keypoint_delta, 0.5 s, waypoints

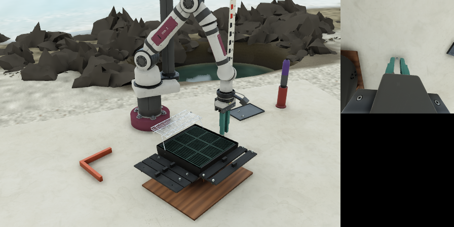R 193 742 1237, 0 100 0, 71 0 70, 14. Camera 773, -1 47 88, 100 3 0

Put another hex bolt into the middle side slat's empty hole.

R500509500500501500500501500
